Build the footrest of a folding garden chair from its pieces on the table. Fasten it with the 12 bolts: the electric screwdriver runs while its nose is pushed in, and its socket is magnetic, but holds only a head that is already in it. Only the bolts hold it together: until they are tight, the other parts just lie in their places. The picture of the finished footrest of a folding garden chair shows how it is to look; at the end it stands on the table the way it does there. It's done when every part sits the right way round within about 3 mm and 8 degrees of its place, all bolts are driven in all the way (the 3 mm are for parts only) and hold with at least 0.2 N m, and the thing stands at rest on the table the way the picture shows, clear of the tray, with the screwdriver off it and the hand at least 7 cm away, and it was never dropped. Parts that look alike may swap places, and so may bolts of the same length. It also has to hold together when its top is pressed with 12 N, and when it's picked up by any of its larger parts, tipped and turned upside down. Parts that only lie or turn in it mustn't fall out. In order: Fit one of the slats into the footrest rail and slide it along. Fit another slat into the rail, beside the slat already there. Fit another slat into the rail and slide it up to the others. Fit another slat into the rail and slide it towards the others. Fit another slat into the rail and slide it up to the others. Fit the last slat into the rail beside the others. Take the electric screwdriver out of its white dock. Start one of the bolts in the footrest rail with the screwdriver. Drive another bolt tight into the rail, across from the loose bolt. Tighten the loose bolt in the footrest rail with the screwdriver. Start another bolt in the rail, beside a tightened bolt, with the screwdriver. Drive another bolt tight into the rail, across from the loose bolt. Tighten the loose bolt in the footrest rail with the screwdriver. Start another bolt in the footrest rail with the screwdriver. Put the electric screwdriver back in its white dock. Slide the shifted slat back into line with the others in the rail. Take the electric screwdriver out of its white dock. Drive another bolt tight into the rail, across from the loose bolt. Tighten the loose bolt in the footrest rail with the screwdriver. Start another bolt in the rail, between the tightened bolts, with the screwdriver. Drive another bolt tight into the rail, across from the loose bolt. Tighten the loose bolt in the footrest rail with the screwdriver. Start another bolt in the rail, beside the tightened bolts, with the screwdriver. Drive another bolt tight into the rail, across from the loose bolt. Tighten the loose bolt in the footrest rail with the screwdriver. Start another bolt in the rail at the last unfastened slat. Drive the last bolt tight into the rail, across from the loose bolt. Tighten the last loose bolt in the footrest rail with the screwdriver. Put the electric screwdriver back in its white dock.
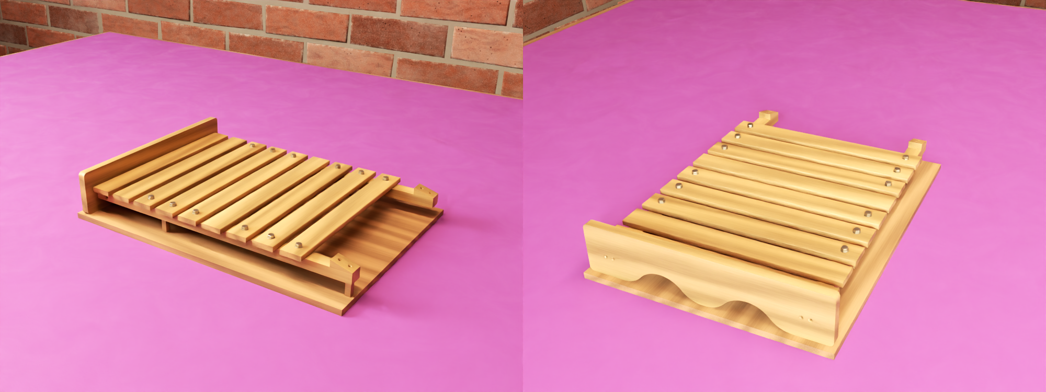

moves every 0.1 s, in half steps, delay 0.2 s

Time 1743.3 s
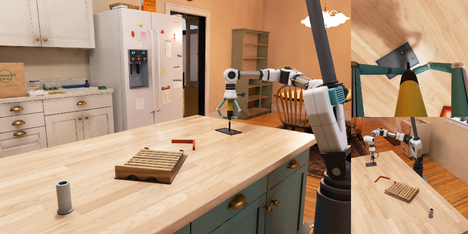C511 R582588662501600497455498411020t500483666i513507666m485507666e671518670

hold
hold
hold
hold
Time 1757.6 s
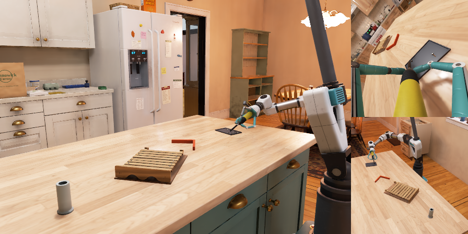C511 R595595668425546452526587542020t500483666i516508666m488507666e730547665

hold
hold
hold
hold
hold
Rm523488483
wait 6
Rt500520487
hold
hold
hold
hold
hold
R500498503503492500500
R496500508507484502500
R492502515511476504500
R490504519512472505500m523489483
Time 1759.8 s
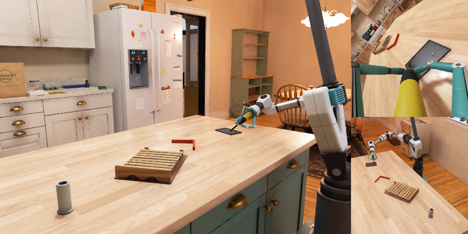C511 R595596668426546450524587543020t500483666i516508666m487507666e728548666

R491502520514470507500
R490502519514472507500
R492500515512476505500e446504516
R493498511510482502500
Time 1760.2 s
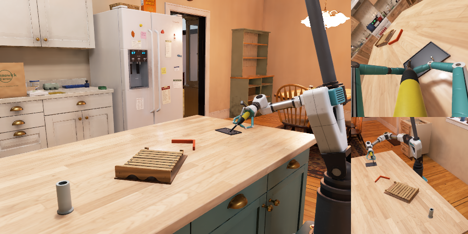C511 R594597671433546442514585552020t500483666i516508666m487507666e720550669

R497496505507488502500i473483474
hold
hold
R500496497
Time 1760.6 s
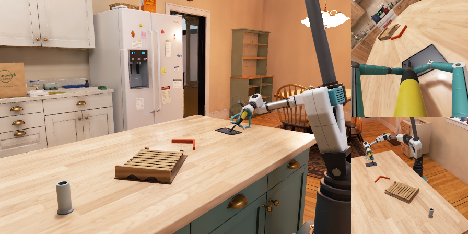C511 R593598673438547438506582557020t500483666i516508666m487507666e714550670

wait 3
R500498497
R500500497
R500504497
R500504497
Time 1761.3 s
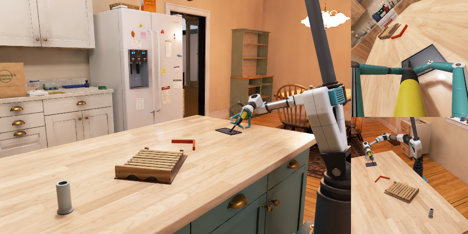C511 R593598673438547437505582557020t500483666i516508666m487507666e714550671

R500504497
R500506497
R500494497
Rt500521486
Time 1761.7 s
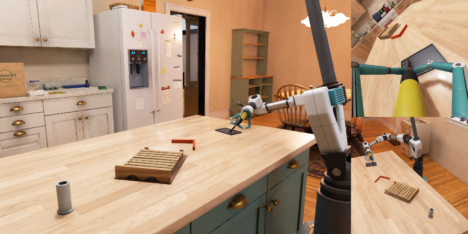C511 R593599673438547437505582557020t500483666i516507666m488506666e714550671

hold
hold
hold
hold
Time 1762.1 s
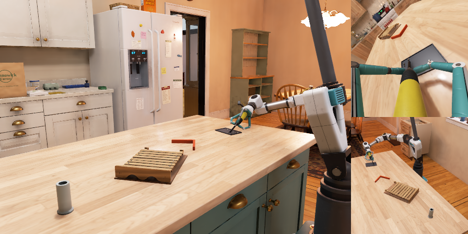C511 R593598673438547437505582557020t500483666i516508666m487507666e714550670

hold
hold
Rm523489484
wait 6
R499498496
R496498495
R494498492
R492498491
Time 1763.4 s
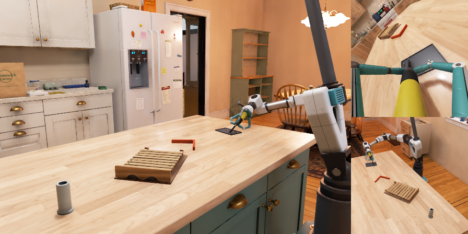C511 R593598673438547437505582557020t500483666i516508666m487507666e714550671

R491496489
R493496488m522490484
R493496488
R493496488
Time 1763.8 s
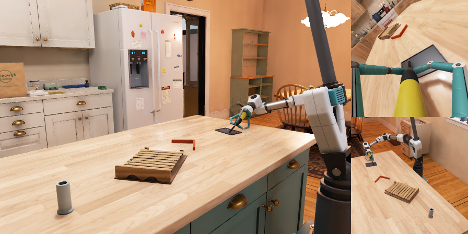C511 R591598672438547437505582557020t500483666i516508666m487507666e714550671

R493496488i472483474
R494496489
R495496491t500520487
Ri473483474
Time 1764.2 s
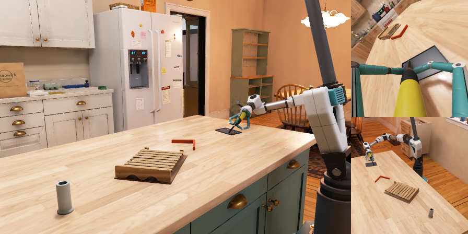C511 R590598671438547437505582557020t500483666i516508666m487507666e713551671

hold
R496498493500502497500
R499498496495506491500
R502498499489510486500
R502498499489508486500
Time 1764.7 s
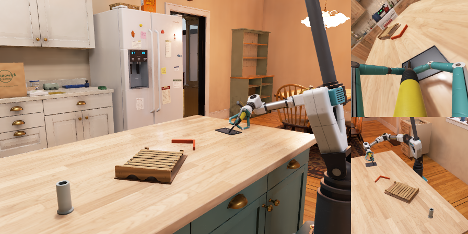C511 R590598670438547438506582556020t500483666i516508666m487507666e713550671

hold
R498496494499502496500
R496496493
R495496491
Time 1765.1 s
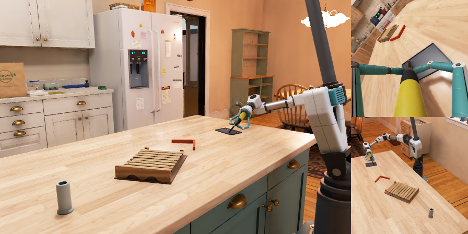C511 R590598671438547437513585551020t500483666i516508666m488507666e713550671

hold
R495496491
R495494491
hold
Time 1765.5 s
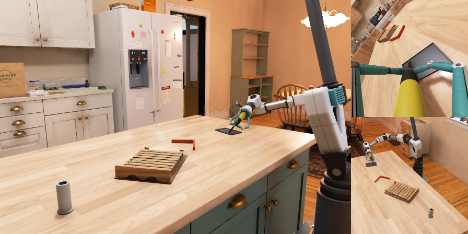C511 R590598670438548438514585551020t500483666i516508666m487507666e713550671

R495492491i473483475
R496492493
R498490494
R500490497
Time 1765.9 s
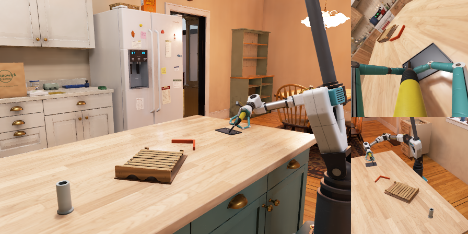C511 R590598670438548438514585551020t500483666i516508666m487507666e713550671

R504490499
R507488499
R510484500
R512484495
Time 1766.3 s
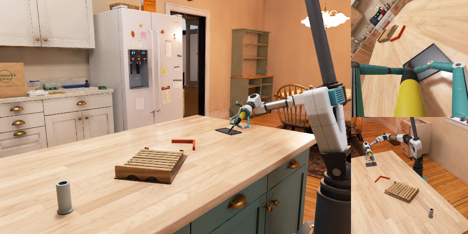C511 R590597670438548438514585551020t500483666i516508666m487507666e714550671

R512486493
R509490492
R506492495
hold
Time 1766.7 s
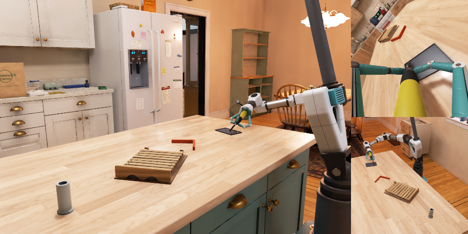C511 R592595670438548438514585551020t500483666i516508666m487507666e716549670

hold
Rm521490485
hold
hold
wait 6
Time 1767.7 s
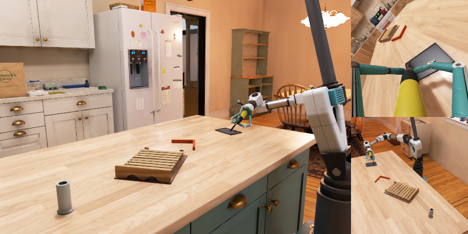C511 R592595670438548438514585551020t500483666i516508666m487507666e716549670

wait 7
R500494497
R500482497
R502464499
R500444500
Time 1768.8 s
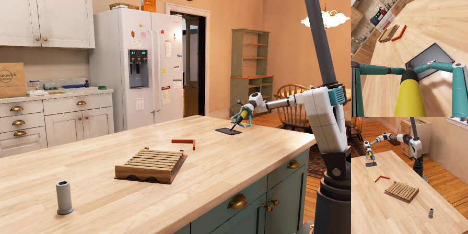C511 R592595670438548438514585551020t500483666i516508666m487507666e716549670

R499430498e497478503
R500434497
R502444496
R503464495
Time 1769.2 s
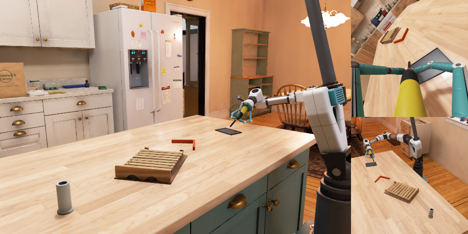C511 R592587670438548438514585551020t500483666i516508666m487507666e716547670

R502480496500500500500
hold
hold
hold
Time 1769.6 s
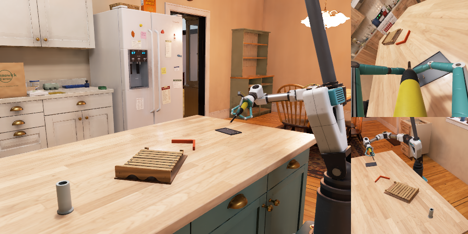C511 R593581670438548438514585551020t500483666i516508666m487507666e717544670

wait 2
B500503500
B500510500
B500520500
B499531500
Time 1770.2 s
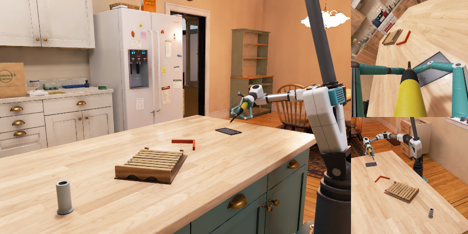C511 R592581670438547437513585551020t500483666i516508666m487507666e716544669

B499540500
R493492488 B499548499
Rm520490485 B499553499
B498557500
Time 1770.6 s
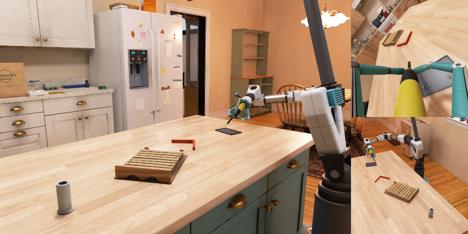C511 R582581659438547437513585551020t500483666i516508666m487507666e704544657

B498561500
Ri473482474 B499566499
B499569499
B499571500
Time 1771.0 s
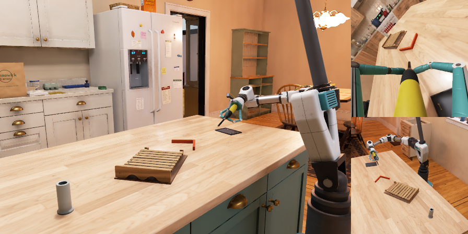C511 R567581642438547437514585551020t500483666i515508666m487507666e692544643

Ri473483475m520490486 B498571500
B498568500
B498563500
Ri473482474 B499557500
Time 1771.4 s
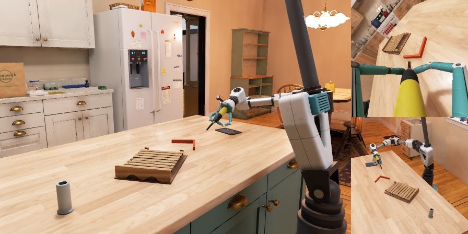C511 R547581620438547438514585551020t500483666i515508666m487507666e672544621

B499551499
B499544499
Ri473483475 B499538500
B500530500
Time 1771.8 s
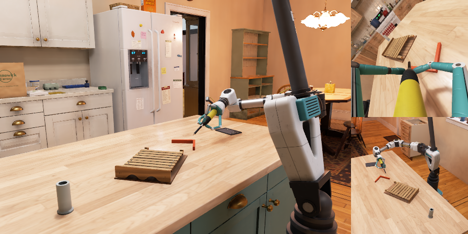C511 R530581602438547438514585551020t500483666i515508666m487507666e655545602

B500521500
Ri473482474 B500511500
hold
Ri473482475
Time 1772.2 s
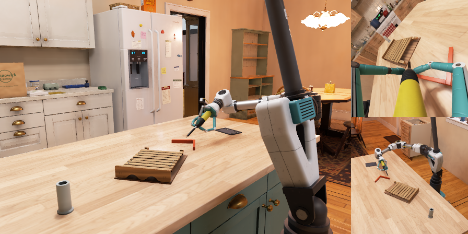C511 R520581591438548438514585551020t500483666i515508666m487507666e645545591

hold
hold
hold
hold
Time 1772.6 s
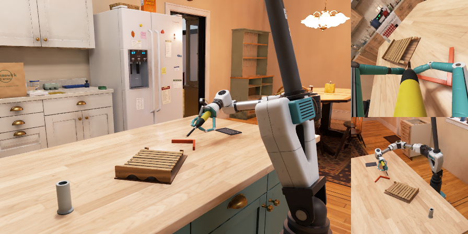C511 R523582593437547438514585550020t500483666i515508666m487507666e646545592

hold
hold
hold
hold
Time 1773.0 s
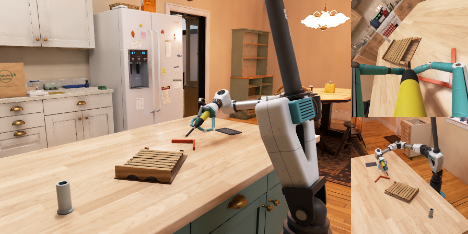C511 R520581590438548438514585551020t500483666i515508666m487507666e645544591

hold
hold
R496494493 B500500500
hold
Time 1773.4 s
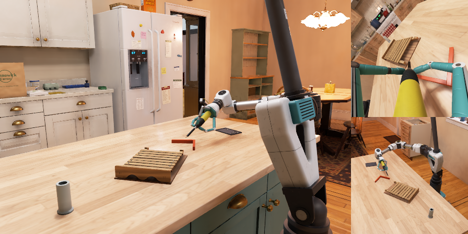C511 R522582593437547438514585550020t500483666i515508666m487507666e646545592

hold
hold
Rm520491486
hold
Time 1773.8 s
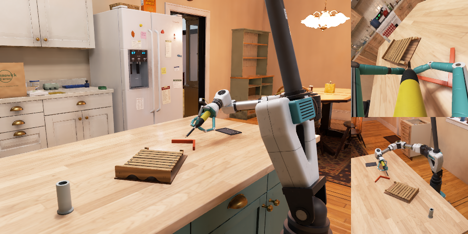C511 R521581591438548438514585551020t500483666i515508666m487507666e646545592

hold
hold
hold
hold
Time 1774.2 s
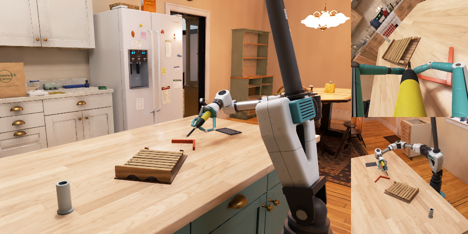C511 R522581593438547438514585551020t500483666i515508666m487507666e646545592

hold
hold
hold
hold
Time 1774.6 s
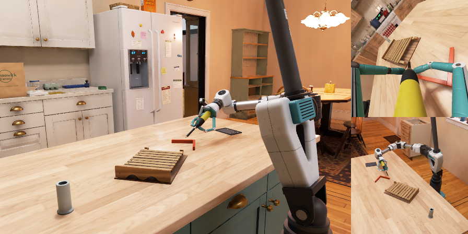C511 R522581592438547438514585551020t500483666i515508666m487507666e646545592

hold
hold
hold
hold
hold
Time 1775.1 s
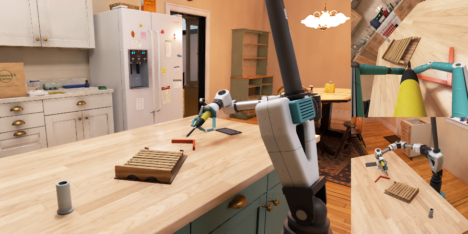C511 R522581592438547438514585551020t500483666i515508666m487507666e646545592

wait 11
R491486489505502493500
R478470477511502485500
R456454456519502476500
R435446437524504469500
R419448422527504464500
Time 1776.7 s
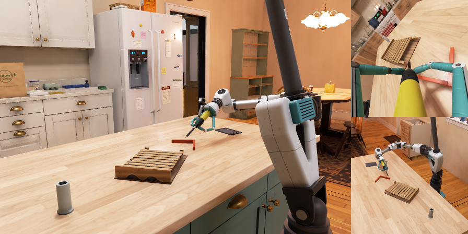C511 R520579590439552440518583553020t500483666i515508666m487507666e643542593

R411454413527506464500e399430514
R409462407526506465500
R409466407526506468500e382424499
R408474405525506471500
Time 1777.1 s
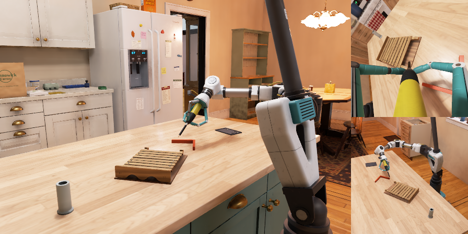C511 R507573579450571450534569563020t500483666i515508666m487507666e628531595

R404478403524506472500e363424479
R399482402524506472500
R398486403524506472500
R398488403525506474500e341432438
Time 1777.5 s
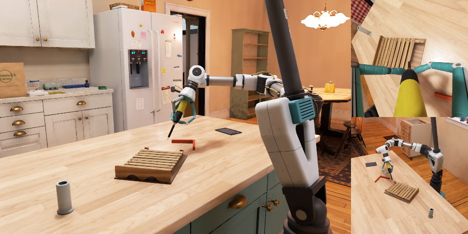C511 R494571566461583460546555570020t500483666i516508666m487507666e611521594

R398490403525506474500
R398492403527508473500
R398496403527508473500
R402504408528508471500e337468368
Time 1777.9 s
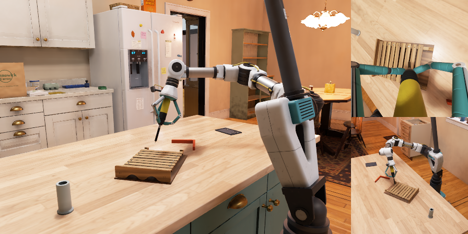C511 R477570551474593473555537574020t500483666i516508666m487507666e584509584

R406512409531508472500
R420520423529508473500
R440520438526506478500
R465514459518504485500
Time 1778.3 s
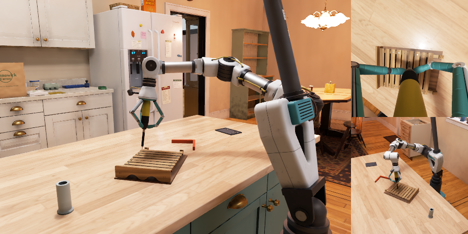C511 R461572537490599488563515576020t500483666i516508666m487507666e556503563

hold
R496500493
hold
hold
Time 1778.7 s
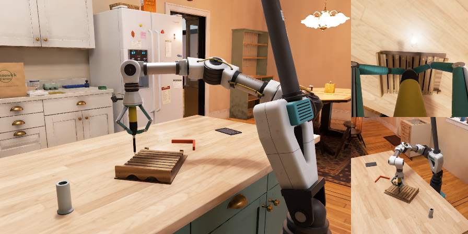C511 R454575529502600500566499575020t500483666i516508666m487507666e541505545

R503496497500500503500
hold
hold
hold
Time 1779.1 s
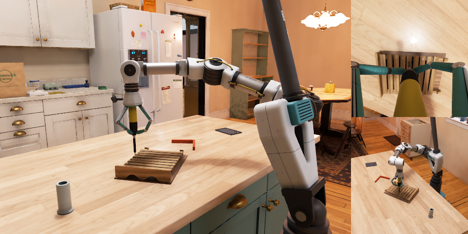C511 R454575529501600500566499575020t500483666i516508666m487507666e541505545

hold
hold
hold
Rm520490486
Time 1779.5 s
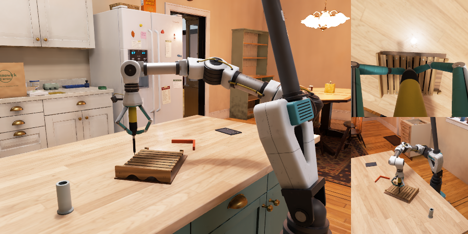C511 R454575529500600500566500575020t500483666i516508666m487507666e542504546

hold
hold
hold
hold
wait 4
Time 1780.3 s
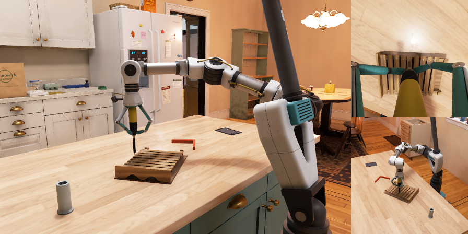C511 R454575529500600500566500575020t500483666i516508666m487507666e542504546

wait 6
R500498497
R497500497
R496504498
R496506498
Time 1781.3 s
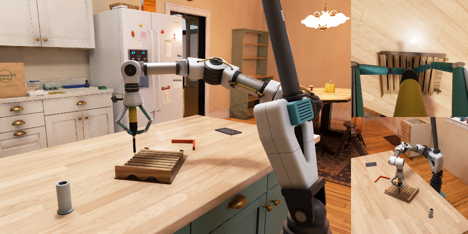C511 R454575529500600500566500575020t500483666i516508666m487507666e541505546

R497508500
R497506500
R497506500
R499504498
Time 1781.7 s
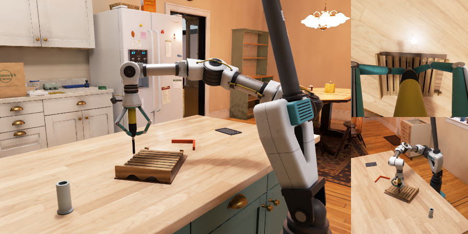C511 R453577529500600500566500575020t500483666i516508666m487507666e541506545

R500504497
R500502497
Rm520490485
R500500497
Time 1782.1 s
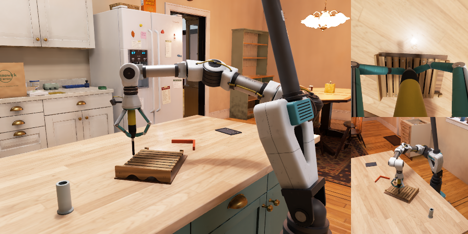C511 R452579530500600500566500575020t500483666i516508666m487507666e540507545

R500500497
hold
R502500499
hold
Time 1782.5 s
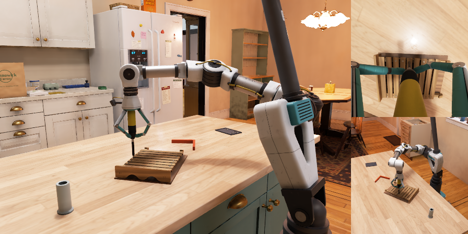C511 R452579530500600500566500575020t500483666i516508666m487507666e540507545

R503500500
hold
R503502500
R500494497
